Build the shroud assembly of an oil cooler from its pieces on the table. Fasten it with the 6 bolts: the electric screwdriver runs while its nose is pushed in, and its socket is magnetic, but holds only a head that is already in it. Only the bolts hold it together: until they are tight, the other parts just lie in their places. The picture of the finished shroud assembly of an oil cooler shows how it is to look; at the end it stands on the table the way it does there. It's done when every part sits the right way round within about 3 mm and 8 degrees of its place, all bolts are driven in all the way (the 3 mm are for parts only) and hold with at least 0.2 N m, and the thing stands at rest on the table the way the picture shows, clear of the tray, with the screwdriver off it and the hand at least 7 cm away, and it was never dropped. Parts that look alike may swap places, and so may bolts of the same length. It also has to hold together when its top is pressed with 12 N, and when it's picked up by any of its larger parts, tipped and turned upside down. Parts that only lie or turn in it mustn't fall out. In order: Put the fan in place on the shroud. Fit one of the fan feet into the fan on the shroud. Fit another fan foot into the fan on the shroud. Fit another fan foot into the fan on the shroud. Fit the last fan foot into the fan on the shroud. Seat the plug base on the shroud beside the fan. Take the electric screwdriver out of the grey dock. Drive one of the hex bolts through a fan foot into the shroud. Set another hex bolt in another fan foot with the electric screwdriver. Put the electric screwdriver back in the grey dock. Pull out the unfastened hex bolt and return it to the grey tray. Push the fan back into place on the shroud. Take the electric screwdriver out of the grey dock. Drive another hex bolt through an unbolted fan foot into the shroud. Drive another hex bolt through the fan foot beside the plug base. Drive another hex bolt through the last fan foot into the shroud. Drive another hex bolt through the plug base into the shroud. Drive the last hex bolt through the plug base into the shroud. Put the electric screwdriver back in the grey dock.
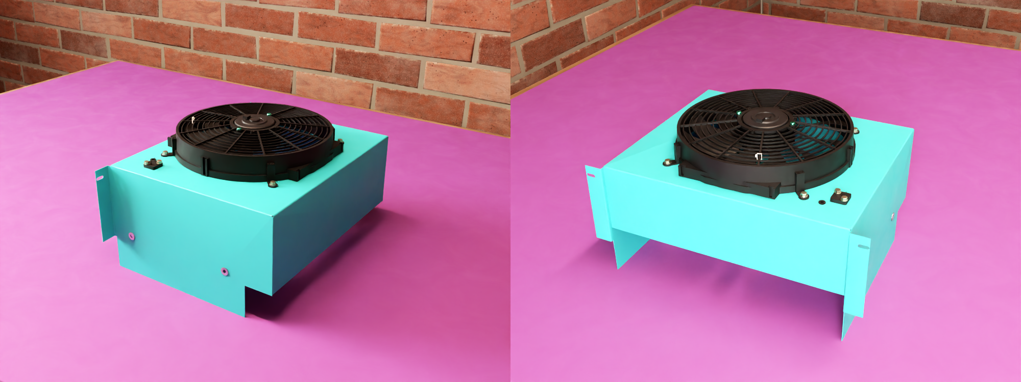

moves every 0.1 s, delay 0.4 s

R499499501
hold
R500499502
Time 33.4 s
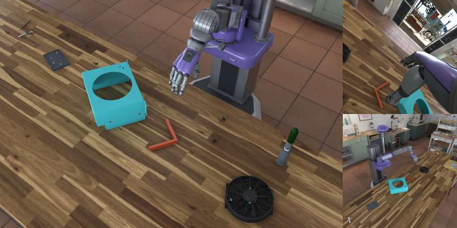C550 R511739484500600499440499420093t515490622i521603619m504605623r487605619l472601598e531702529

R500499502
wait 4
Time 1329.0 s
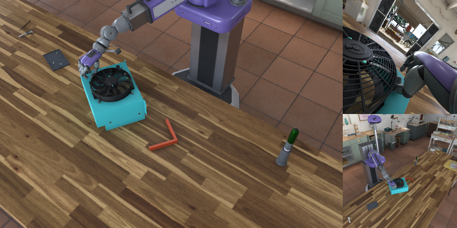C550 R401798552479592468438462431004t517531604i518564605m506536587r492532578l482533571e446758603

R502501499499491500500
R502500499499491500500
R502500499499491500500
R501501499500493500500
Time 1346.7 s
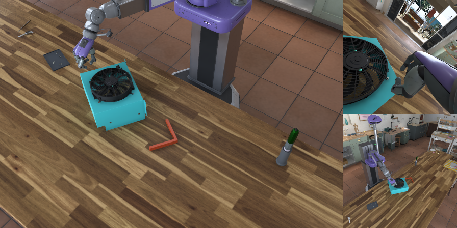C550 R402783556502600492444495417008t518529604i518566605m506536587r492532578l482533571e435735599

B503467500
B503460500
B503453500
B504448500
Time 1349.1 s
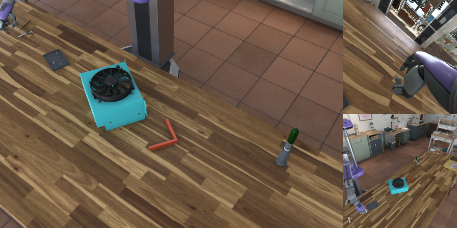C550 R293784625502600492444495418008t518529604i518566605m506536587r492532578l482533571e327735668

hold
hold
hold
hold
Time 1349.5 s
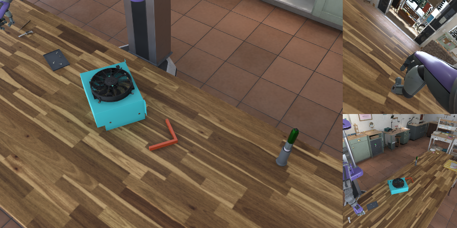C550 R291783627502600492444495418008t518529604i518566605m506536587r492532578l482533571e324735670

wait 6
Rt500498503i499504505
Rt501489511i497515512
Rt500476517i497528514
Rt498469514i499531508
Rt497473507i500519502
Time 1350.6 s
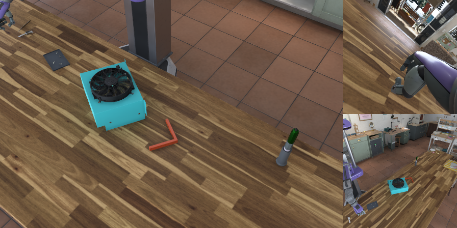C550 R291783627502600492444495418008t518528604i518566605m506536587r492532578l482533571e324735669

Rt500484501i501510498
Rt500493500
Rt499498499
Rt498499500i500501500
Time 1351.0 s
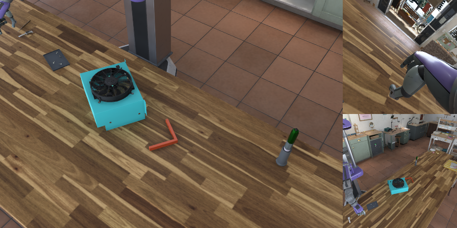C550 R291783627502600492444495418051t517501622i515598620m506536587r492532578l482533571e324735669

hold
hold
hold
hold
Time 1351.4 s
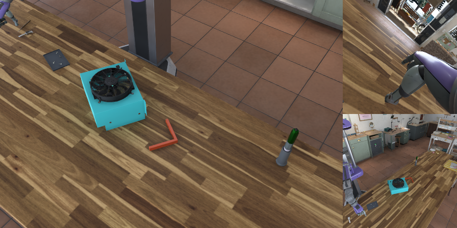C550 R291783627502600492444495418064t516491622i516603618m506536587r492532578l482533571e324735669

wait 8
R502499500500500501500t500502500i500498501
R510499494500500505500t500506500i500495502
R520499486499500510500t500509500i500492502
R531500478499499515500t500510500i500491503
R539502474500498518500t500510500i500491502
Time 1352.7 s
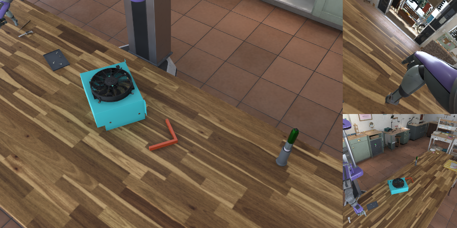C550 R291783627502600492444494418065t515490622i516604618m506536587r492532578l482533571e324735669

R542504471500497519500t500511500i500493502
R542504471499496520500t500511500i499492501
R539503473497494519500t500509500i499491501
R537503474496493518500t500506500i500490501
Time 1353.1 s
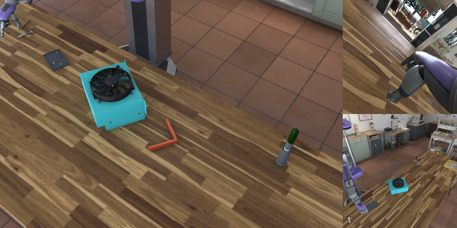C550 R300784620486599492446485417050t515500622i516594621m506536587r492532578l482533571e341738664

R534503477494491516500t500505500i500489501
R533502479492489515500t500504500i500489500
R532503481491488513500t500505500i500494500
R531504481490487511500t500506500i500496500
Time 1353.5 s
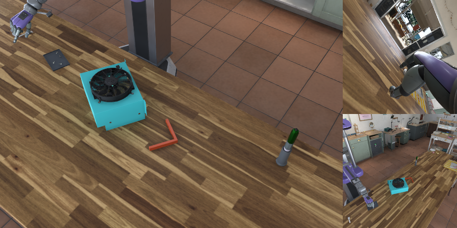C550 R316785607459591488458470414033t515512622i515584623m506536587r492532578l482533571e363746658

R529504482489487510500t500507500i500495500
R528505483489486509500t500507499i500492499
R527504484488487509500t500508499i501492499
R525503486488488510500t500509500
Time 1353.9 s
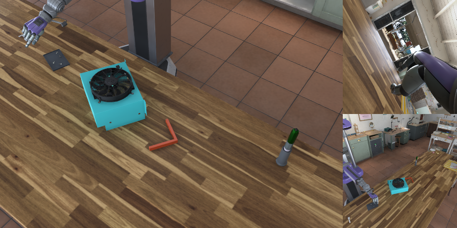C550 R329786597444578472480454414021t515518622i515573623m506536587r492532578l482533571e374755658

R522502487489488510500t500505500i500499500
R522501487490486511500t500503500
R522501487493485510500t500503500
R523502487495483510500i500498500
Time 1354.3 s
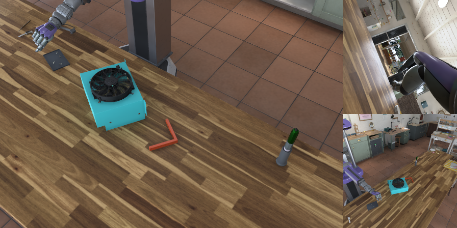C550 R341787589442563449503439420008t515527622i516564622m506536587r492532578l482533571e379764659

R523502488496483509500t500502500i500499500
R522503489497482509500t500507498i501493499m500499498r500499498l501499498
R521502489498482509500t501512496i502488497m500498496r500499496l501499496
R521502488499482509500t501512496i502488497m500498496r500499496l502499496
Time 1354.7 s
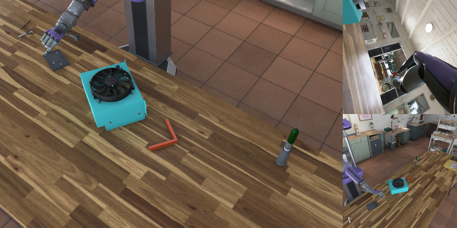C550 R351787583445547431528433431003t515532622i516564622m506536587r492532578l482533571e379772657

R520500488500482509500t499495502i499504501m500501502r500501502l500501502
R519499488500482509500l499501502
R518499489500482509500l499501502
R518499489500482509500l500500502
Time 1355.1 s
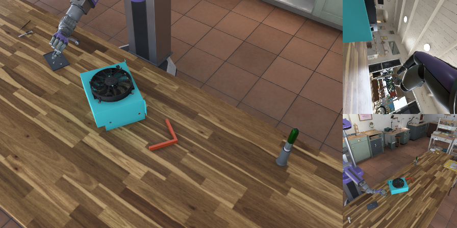C550 R361788577458538417554437444000t516541620i517554621m506535584r492531575l483532568e376775654

R517499489500482508500t500499500i500501500
R516499489501482508500l500500501
R515499489501482508500
R515499490501482508500
